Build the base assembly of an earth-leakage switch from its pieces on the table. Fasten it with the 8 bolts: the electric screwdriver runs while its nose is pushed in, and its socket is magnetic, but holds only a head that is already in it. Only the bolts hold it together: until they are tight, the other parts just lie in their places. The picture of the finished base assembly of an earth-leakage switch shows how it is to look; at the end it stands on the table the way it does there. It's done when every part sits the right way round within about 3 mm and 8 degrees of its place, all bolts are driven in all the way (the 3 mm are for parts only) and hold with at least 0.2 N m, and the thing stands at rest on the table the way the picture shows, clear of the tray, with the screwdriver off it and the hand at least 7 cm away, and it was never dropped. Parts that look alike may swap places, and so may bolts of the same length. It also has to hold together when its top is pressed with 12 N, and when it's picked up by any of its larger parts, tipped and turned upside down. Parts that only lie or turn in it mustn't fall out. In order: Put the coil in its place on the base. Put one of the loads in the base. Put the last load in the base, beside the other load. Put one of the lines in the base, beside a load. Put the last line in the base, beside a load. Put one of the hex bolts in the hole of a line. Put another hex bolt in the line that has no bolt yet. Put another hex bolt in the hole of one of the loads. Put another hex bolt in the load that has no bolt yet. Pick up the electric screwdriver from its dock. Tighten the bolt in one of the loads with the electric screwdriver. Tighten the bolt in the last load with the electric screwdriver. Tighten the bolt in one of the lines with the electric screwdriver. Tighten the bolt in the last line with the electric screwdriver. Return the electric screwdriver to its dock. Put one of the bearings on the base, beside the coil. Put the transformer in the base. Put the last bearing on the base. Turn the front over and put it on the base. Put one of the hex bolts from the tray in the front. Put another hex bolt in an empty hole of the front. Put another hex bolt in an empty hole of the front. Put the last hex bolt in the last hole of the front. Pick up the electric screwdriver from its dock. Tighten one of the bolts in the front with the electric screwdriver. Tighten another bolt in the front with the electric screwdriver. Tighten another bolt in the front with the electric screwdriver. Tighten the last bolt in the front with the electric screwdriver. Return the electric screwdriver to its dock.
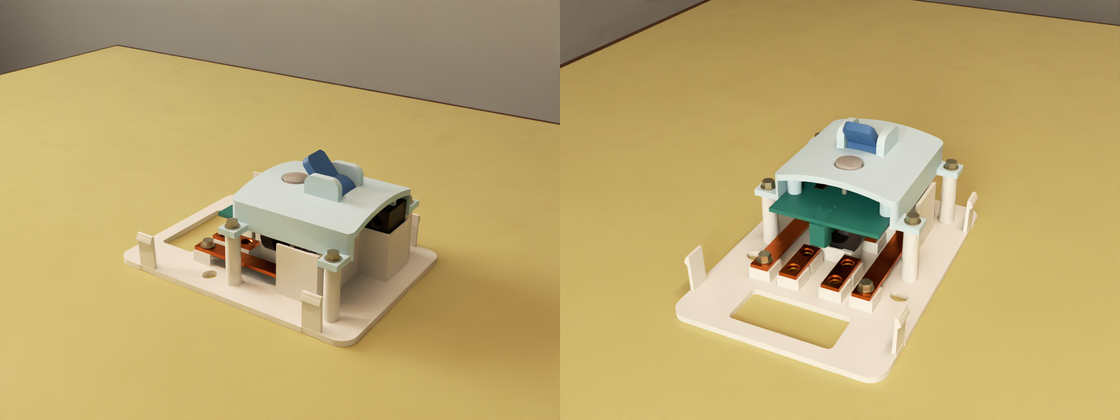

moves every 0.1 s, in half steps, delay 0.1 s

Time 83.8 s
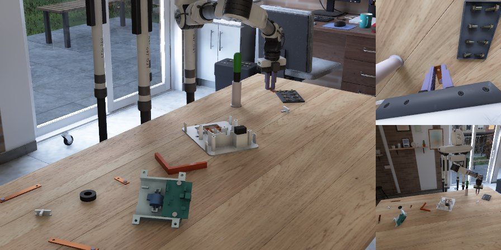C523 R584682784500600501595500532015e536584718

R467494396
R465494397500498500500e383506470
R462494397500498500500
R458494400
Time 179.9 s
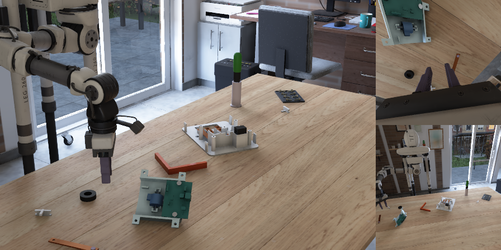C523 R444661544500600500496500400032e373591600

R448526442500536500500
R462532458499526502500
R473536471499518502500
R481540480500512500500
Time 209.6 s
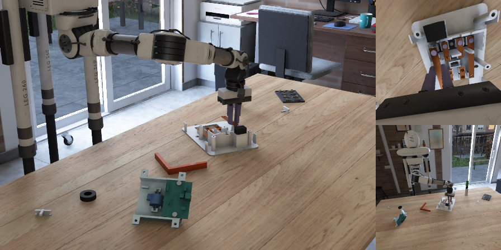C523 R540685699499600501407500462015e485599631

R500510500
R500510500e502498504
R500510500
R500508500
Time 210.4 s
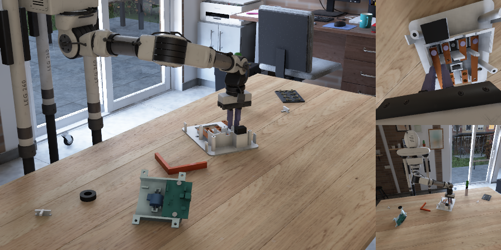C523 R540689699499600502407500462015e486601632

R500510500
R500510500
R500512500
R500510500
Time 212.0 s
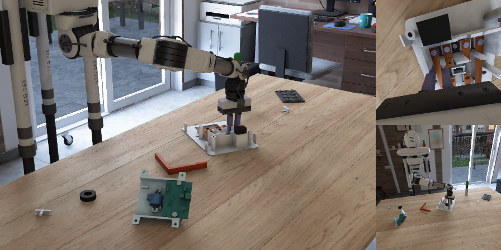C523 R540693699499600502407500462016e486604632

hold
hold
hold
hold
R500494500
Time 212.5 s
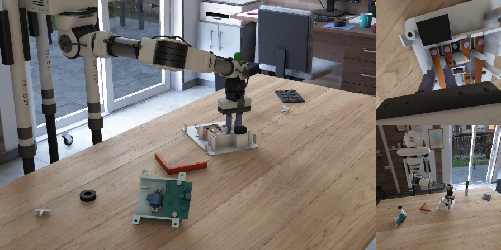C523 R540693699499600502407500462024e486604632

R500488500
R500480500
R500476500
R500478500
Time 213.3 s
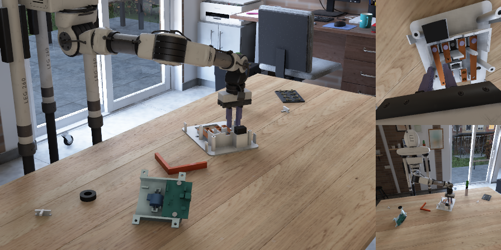C523 R540687699499600502407500462024e486600631

hold
hold
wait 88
R500492500
R500480500
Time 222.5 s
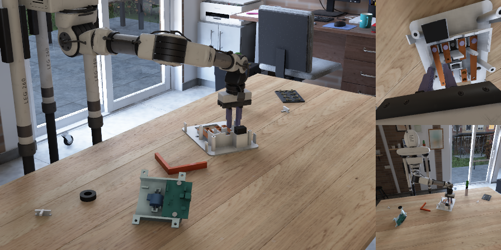C523 R540687699499600502407500462024e486600631

R500460500
R500440500
R500428500e493458496
R498424499
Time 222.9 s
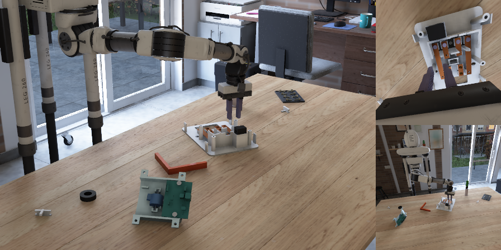C523 R540675699499600502407500462024e484594630

R498428499
R500438500
R502454501e495472501
R500470500
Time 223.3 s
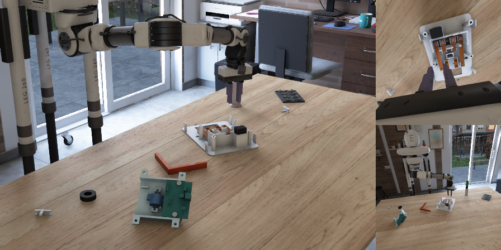C523 R540662699499600502407500462024e483587630

R500484500
hold
hold
hold
hold
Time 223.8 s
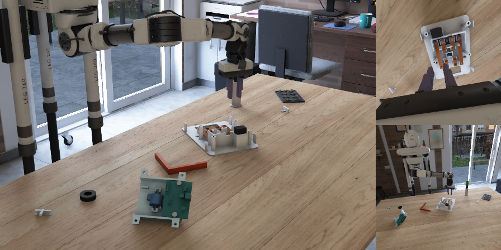C523 R540660699499600502407500462024e482585630

hold
B500501500
B500504500
B499506500
B499508500
B499510500
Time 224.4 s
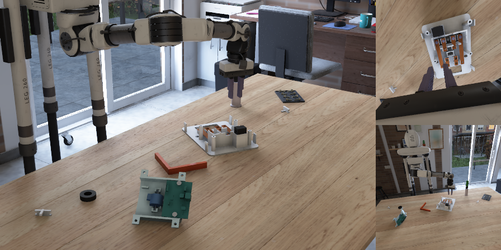C523 R541660700499600502407500462024e483586631

B499513500
B499515500
B498517500
B498519500
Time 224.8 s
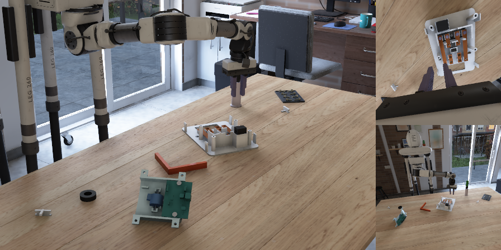C523 R544660706499600502407500462024e487586637

B498521500
B498522500
B498524500
B498527500
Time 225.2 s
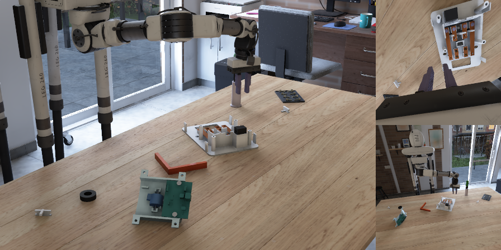C523 R549660714499600502407500462024e492586645

B497529500
B497530500
B497532499
B497533499
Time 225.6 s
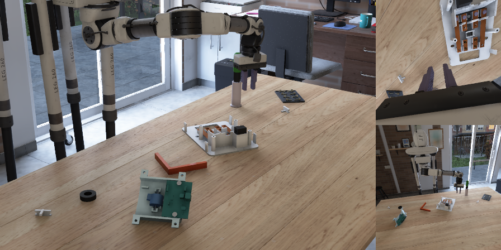C523 R555660723499600502407500462024e497586653

B497535500
B496536500
B496538500
B496539500
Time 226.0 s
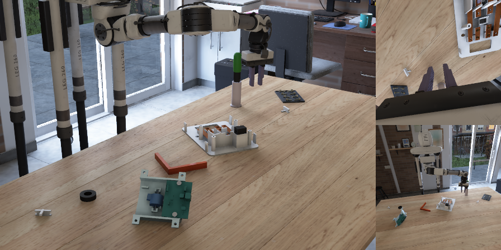C523 R564660736499600502407500462024e506586665

B497540500
B496541500
B496543500
B496544500
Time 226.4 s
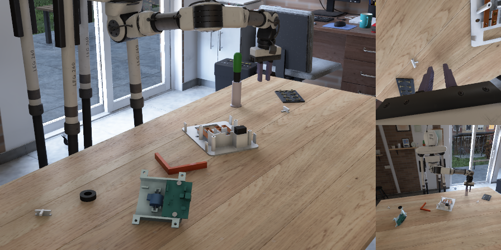C523 R573660751499600502407500462024e515586680

B496544500
B496544500
B496545499
B496546499
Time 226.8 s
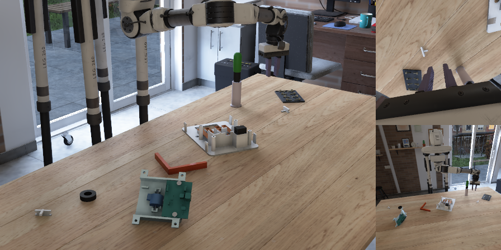C523 R585660769499600502407500463024e528586700

B495546500
B495546500
B496547500
B496547500
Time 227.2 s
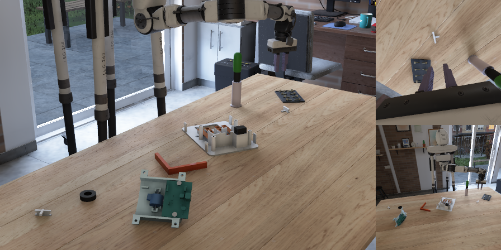C523 R596660786499600502407500463024e539586717

B496547500
B495546500
B495546500
B496546500
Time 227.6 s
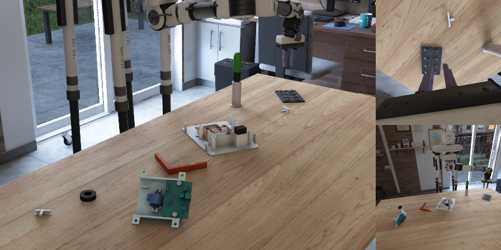C523 R607660803499600502407500463024e550586734

B496546499
B496545499
B496544500
B496543500
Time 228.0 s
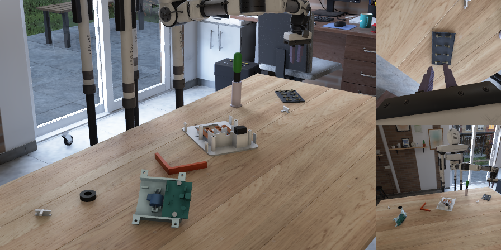C523 R618660819499600502407500463024e560586750

B496542500
B496541500
B496541500
B496540500
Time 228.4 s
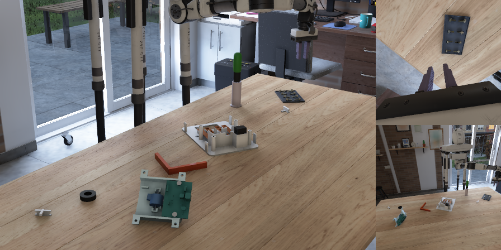C523 R626660833499600502407500463024e568586762

B496538500
B497536500
B497535499
B497534499
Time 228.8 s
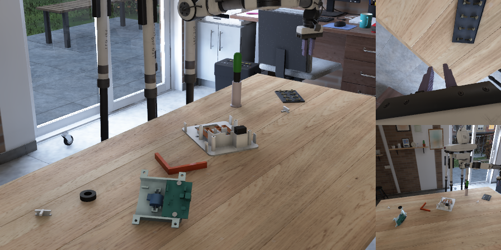C523 R635660846499600502407500463024e577586776

B497532500
B497530500
B497528500
B497527500
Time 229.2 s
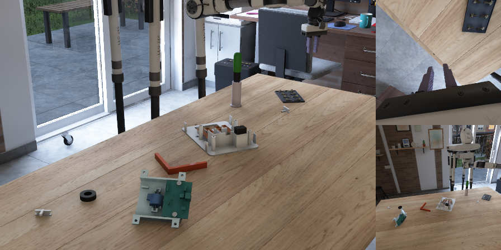C523 R643660858499600502407500463024e584586788

B498525500
B498523500
B498521500
B498519500
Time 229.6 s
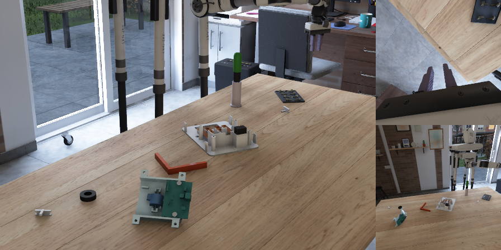C523 R649660867499600502407500463024e592586799

B499517500
B499515500
B499513500
B499510500
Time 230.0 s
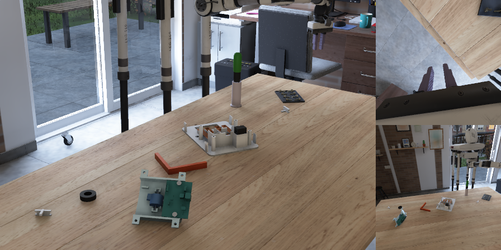C523 R653660872499600502407500463024e595586803

B499508500
B499506500
B499504500
hold
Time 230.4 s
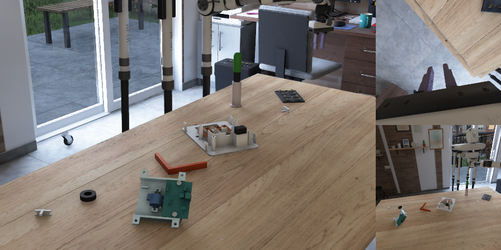C523 R654660875499600502407500463024e597586807

hold
hold
hold
hold
hold
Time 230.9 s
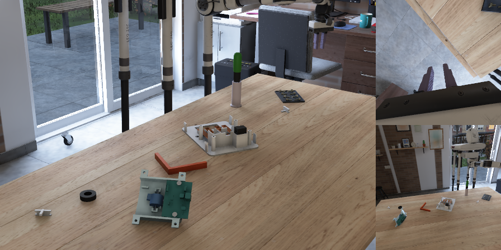C523 R654660875499600502407500463024e597586807

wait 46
R499500497500500500496
R494504490501496503500
R490508478500490507500
R481514461502482513507
R474518446503474515500
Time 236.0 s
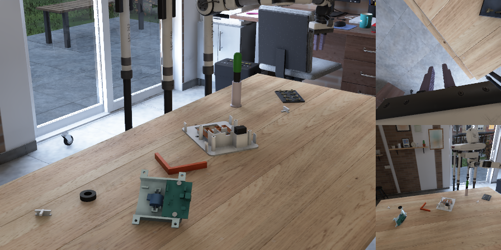C523 R652662871494600502410496456020e595588804

R466524427505466519500e472520461
R461528415508460523500
R458530409510458527500
R457530406512458528500e468530463
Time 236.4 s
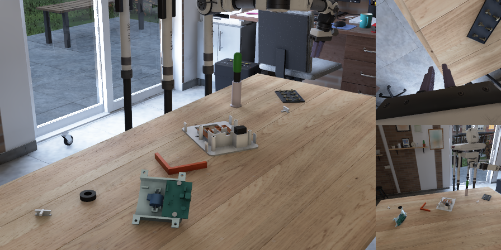C523 R645666856480598503425487435020e590591797

R457530406515458527500
R456530408516458525500
R456530408518460524500e473530475
R458528409520460525500
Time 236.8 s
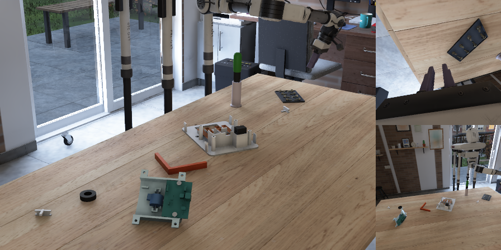C523 R634674833458591505455484412020e581600788

R459526410522462526500
R462526414523464525500e489512491
R466524423520470521500e495494497
R472524436518476517500e502490501
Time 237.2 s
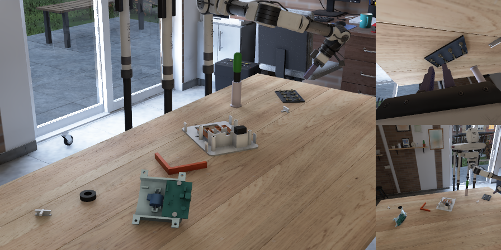C523 R627679816443582506479493402020e579604786

R481530457513482510500e508494507
R489536475506490506500
R497528489502496504500
R499524497502498501500
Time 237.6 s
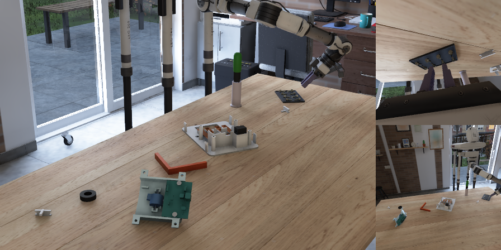C523 R623686808436576507490500401020e580605787

hold
R500502500
hold
hold
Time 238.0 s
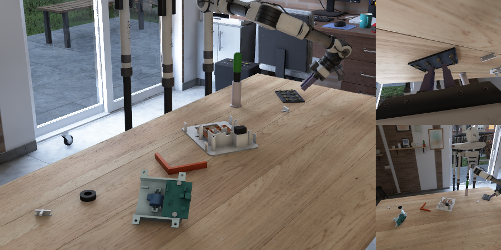C523 R623687808436577507490501400020e580606787

hold
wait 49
R496504500500496500500
R489510498500490500500
R482518499500484500500
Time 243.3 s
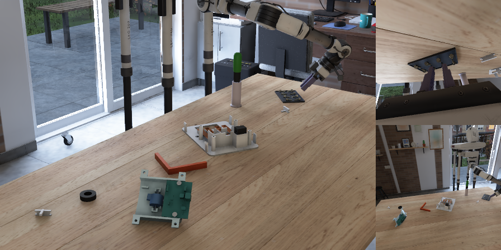C523 R623688808436577505493501400020e580606787

R478524499500480500500
R477526500500486500500
R477526500500494500500
R484520500500498500500
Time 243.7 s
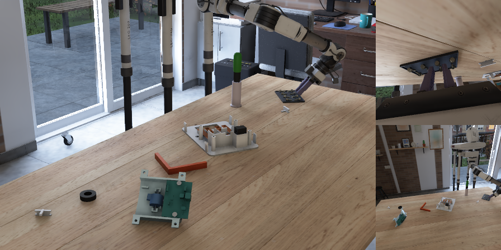C523 R617693808436577498504501400020e578608786

R491514499
R496512500
R498510499
R500506500
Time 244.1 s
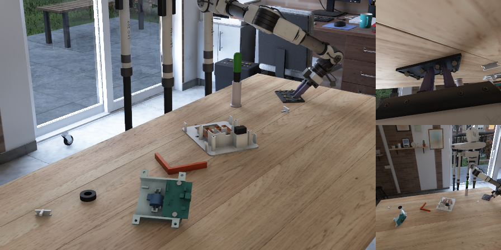C523 R616696808436577498504500400020e577609785

hold
R500502500500500500480
hold
hold
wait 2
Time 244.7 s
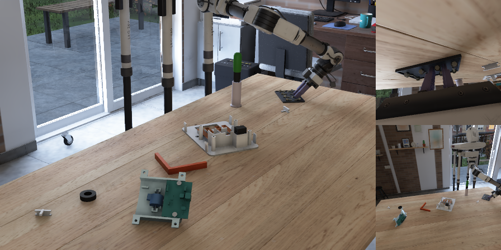C523 R616696808436577498504500400014e577609786

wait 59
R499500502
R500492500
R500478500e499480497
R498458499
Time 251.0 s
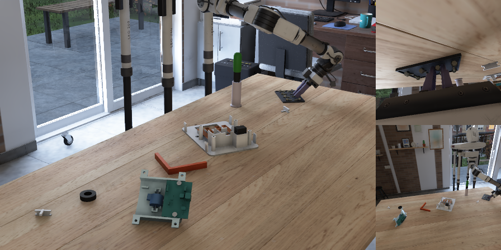C523 R616694808436577498504500400013e577608785

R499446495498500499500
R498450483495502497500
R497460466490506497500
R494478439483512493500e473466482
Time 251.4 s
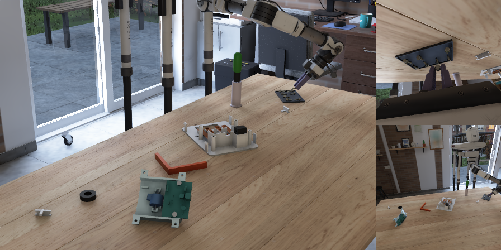C523 R616684804437578496502496400014e574600783

R489492418477516487500
R488498401473518482500
R487502391472518481500e455474479
R487502386472520481500
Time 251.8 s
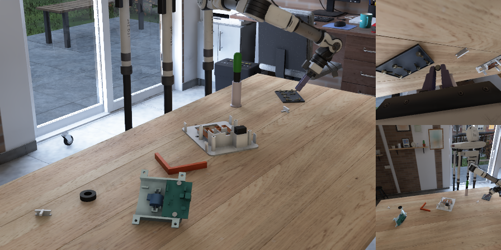C523 R613683787444582490490481402013e567596779

R487500386472520481500
R485498390471522479500e456480484
R479502391472522477500
R470500391473524475500e444482482
